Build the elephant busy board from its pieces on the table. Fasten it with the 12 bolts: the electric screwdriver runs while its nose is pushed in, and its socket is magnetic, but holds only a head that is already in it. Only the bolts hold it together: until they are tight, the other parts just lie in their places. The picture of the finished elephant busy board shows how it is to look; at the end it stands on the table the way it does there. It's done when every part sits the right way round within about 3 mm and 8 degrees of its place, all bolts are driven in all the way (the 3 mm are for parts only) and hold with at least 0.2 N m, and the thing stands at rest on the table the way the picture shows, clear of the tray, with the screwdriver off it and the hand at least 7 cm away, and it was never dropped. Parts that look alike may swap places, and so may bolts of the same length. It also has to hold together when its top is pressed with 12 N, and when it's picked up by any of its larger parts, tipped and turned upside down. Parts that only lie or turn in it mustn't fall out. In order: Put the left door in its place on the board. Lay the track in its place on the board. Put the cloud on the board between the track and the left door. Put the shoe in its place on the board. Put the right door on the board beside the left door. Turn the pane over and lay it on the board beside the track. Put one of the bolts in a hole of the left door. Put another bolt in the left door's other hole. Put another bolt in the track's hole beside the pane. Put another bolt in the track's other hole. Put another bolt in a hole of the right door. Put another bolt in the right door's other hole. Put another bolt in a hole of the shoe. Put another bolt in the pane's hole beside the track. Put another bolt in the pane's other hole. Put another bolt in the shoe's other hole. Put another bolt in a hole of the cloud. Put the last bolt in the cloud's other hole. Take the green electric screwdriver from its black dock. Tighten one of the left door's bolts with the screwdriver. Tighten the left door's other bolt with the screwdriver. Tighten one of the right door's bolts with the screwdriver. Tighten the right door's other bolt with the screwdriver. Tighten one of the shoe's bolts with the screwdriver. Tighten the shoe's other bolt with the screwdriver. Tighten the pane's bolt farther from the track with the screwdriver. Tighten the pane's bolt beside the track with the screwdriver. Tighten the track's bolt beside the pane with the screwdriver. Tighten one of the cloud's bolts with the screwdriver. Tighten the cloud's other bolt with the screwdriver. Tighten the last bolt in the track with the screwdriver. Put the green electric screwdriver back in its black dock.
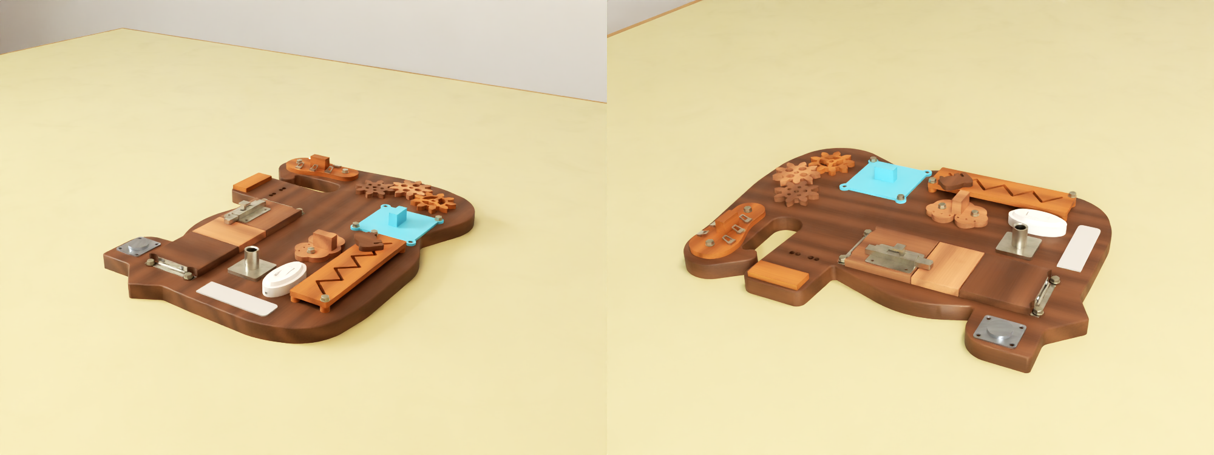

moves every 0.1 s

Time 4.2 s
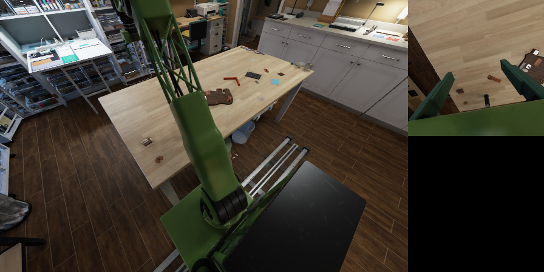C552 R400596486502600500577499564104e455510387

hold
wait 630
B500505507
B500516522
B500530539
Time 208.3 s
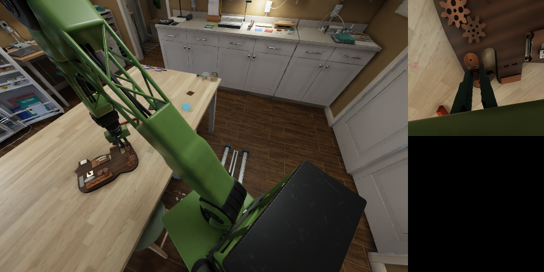C552 R379678370498600498417497445016e418508348

hold
hold
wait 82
R500498500
R500486501
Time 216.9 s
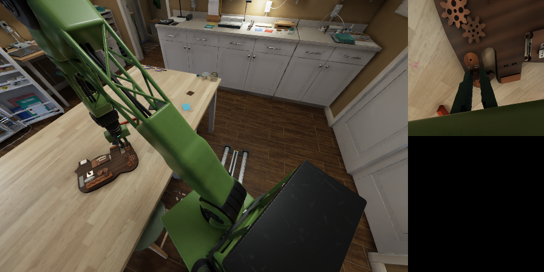C552 R379677370498600498417497445016e418508347

R500474502500502500500
R503470507500508500500
R506477515500515500540
R509487524500522500540
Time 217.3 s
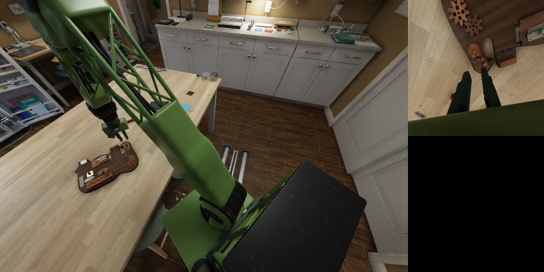C552 R380667373497600499411497455022e426501345

R511495528500528499540
R511500531500531499538
R513501531500531500500
R513501532500531500500
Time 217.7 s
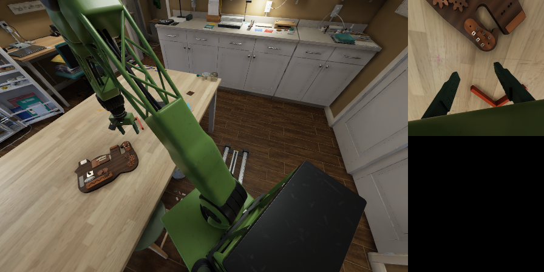C552 R385666387498600500400498497075e431501352

R512500532500531500500
R512500531501531500500
R512500531501531499500
R512500531500530499500
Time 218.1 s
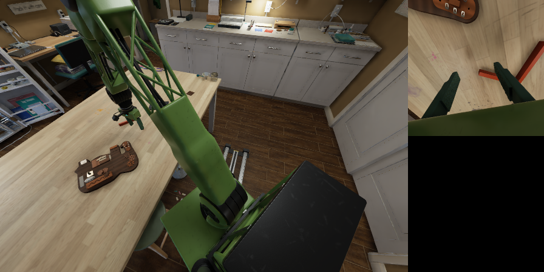C552 R391666403498600501412498547075e435503360

R512500532500530500500
R513500532500531500500
R512500531501531500500
R512500530501531500500
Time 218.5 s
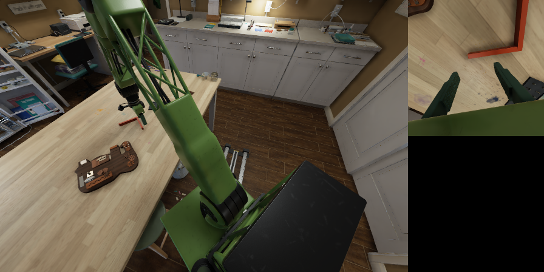C552 R397666416499600502442498581075e440505368

R513499530500531500500
R513500532500531499500
R513501532500531499500
R512500531500530500500
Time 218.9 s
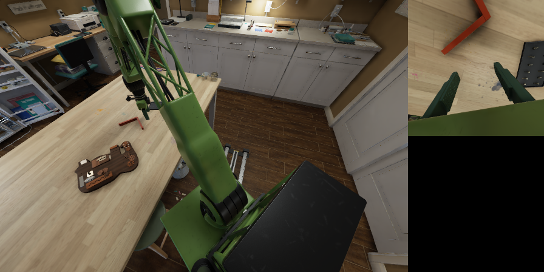C552 R403666430500600502485498599075e444507375

R513499531500530500500
R512499531500531500500
R512501531500531500500
R513501531500531500500
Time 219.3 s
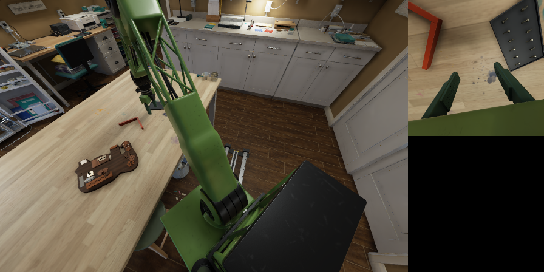C552 R410666443501600501530499595075e448510382

R512500532501531500500
R512500532500531500500
R512500532500531500500
R513501532500530500500
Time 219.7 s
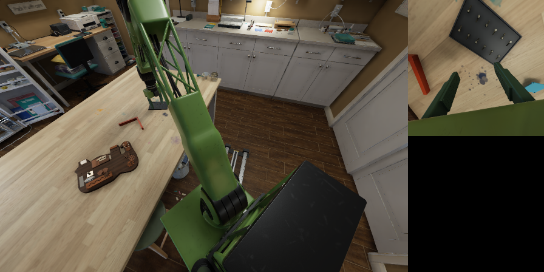C552 R416666456501600500570499572075e452514389

R513499531500530500500
R513500531500531500500
R513500531500531500500
R512500531500531500500
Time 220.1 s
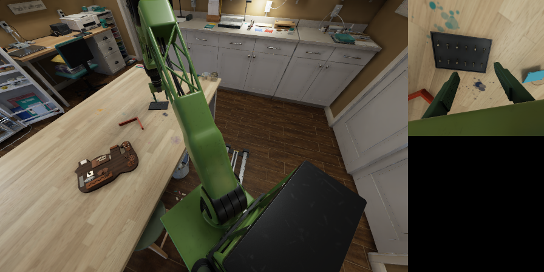C552 R422666469501600499594499533075e457518396

R512500532500531500500
R512500532500531500500
R512500531500530500500
R512499530501529500500
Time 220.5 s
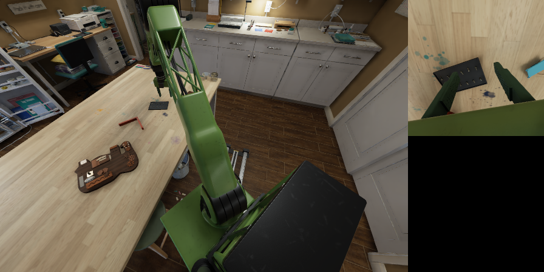C552 R427665481501600499599499488075e460523403

R510500527501527500500
R508501521500521500500
R506500514500514500500
R503499507500507500500
